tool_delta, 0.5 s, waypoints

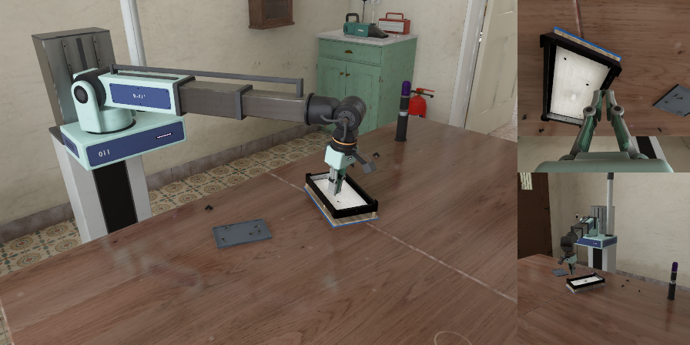R 182 562 1016, -11 98 14, -77 1 -64, 6. Base. Camera 658, -2 44 90, 100 5 0

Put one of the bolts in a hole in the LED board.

R539430503498530462499 B500500500
